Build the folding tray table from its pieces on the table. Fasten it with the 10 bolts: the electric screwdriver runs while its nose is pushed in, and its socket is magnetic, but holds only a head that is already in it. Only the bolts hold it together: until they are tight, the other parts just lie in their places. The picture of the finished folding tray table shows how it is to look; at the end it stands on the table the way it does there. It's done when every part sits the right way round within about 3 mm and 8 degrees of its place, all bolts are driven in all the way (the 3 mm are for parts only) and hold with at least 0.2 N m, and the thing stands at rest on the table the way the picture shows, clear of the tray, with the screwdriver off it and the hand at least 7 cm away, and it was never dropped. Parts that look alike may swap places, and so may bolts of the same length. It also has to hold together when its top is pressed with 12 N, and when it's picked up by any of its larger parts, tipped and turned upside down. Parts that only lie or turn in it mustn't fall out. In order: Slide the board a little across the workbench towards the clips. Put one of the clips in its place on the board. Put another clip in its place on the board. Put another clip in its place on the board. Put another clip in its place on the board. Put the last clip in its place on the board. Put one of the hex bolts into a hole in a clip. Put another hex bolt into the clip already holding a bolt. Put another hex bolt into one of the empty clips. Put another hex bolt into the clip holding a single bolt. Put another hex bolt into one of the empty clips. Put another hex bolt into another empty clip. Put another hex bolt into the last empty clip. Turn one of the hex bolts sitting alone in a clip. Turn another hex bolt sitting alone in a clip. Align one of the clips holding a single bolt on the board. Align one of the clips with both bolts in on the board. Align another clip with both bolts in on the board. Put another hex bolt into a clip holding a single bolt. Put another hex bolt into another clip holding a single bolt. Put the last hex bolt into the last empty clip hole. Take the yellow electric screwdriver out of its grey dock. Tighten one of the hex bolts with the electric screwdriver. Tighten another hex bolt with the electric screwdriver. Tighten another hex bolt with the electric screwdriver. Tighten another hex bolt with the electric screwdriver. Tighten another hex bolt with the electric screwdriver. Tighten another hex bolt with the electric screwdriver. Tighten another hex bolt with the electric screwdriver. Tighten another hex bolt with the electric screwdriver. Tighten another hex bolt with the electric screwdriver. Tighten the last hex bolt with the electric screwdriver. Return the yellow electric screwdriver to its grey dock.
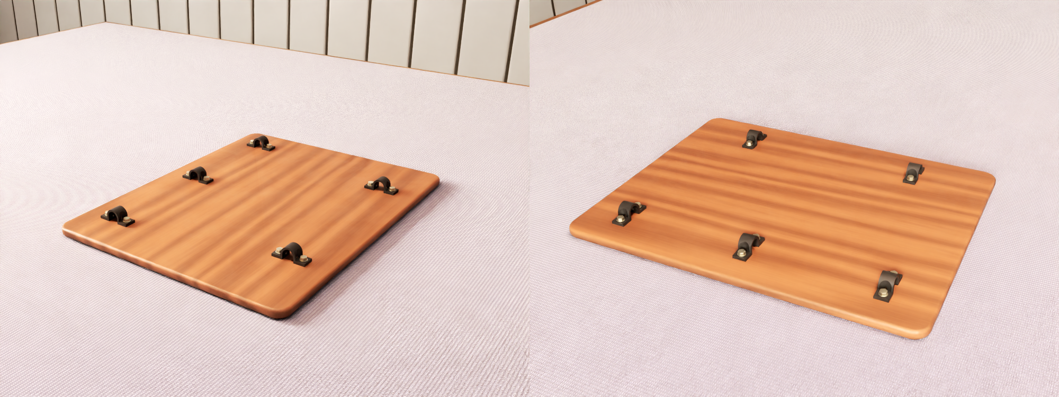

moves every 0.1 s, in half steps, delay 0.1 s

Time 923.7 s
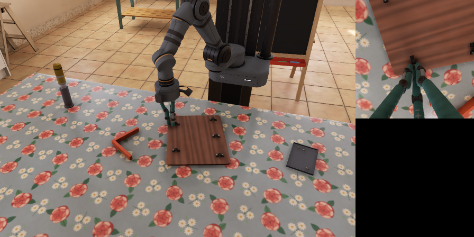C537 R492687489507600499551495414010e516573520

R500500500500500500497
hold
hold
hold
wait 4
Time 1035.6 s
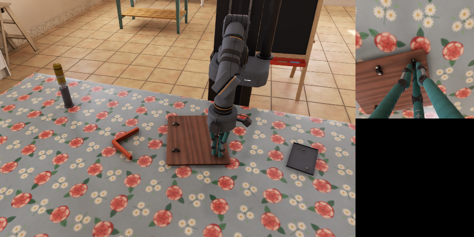C537 R537686440499600501551501414014e551584490

R500510500
hold
hold
hold
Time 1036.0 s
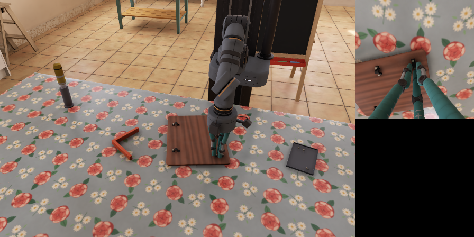C537 R537687440499600500551501414014e551585489

hold
hold
hold
hold
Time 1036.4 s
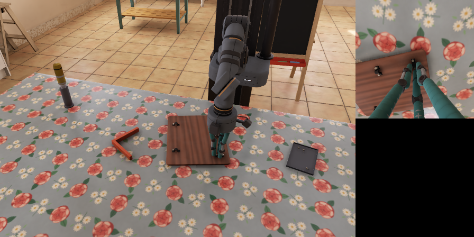C537 R537687440499600500551501414014e551585489

hold
hold
hold
R500502500500500500514
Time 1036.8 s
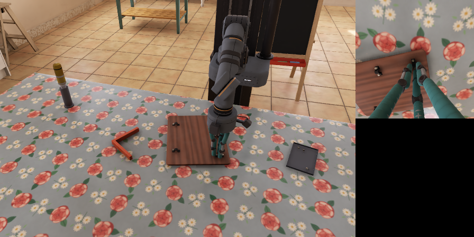C537 R537687440499600500551501414014e551585489

R500502500500500500510
hold
hold
hold
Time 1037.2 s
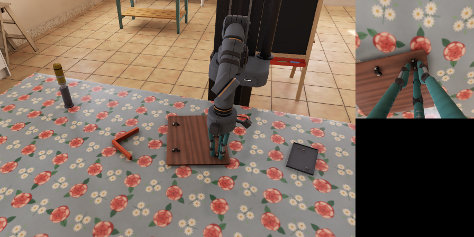C537 R537687440499600501551501414024e551585489

hold
hold
hold
hold
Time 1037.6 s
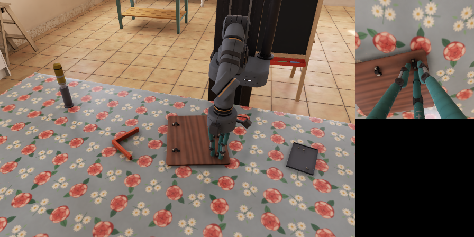C537 R537687440499600500551501414024e551585489

hold
hold
hold
hold
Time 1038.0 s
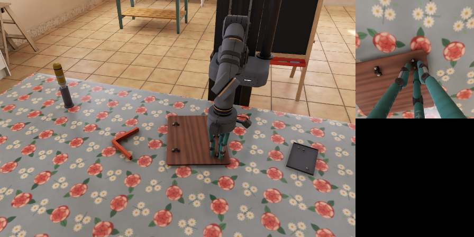C537 R537687440499600500551501414024e551585489

hold
hold
hold
hold
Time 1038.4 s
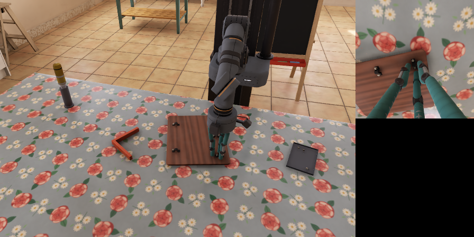C537 R537687440499600500551501414024e551585489

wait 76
R500498500
R500486500
R504474499500496500500
R516470497500480500500
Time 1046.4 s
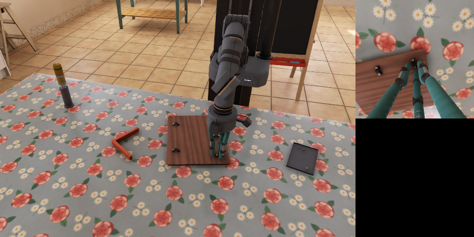C537 R538683440499600500553501416024e551583490

R532472493500462500490
R545484491500448500500
R551496491499438502500
R554502490499432502500
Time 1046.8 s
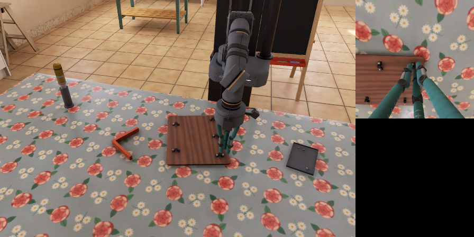C537 R548680438498600499583501444014e556582491

R556500488500432500500
R554500488500432500500
R554502490499432502500
R556502490499432502500
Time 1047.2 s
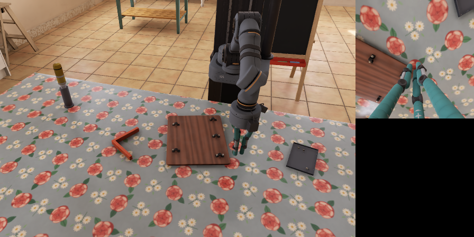C537 R560681435497600498600502492014e562582490

R557500491499432502500
R556502490499432502500
R554502490499432502500
R554502490499430502500
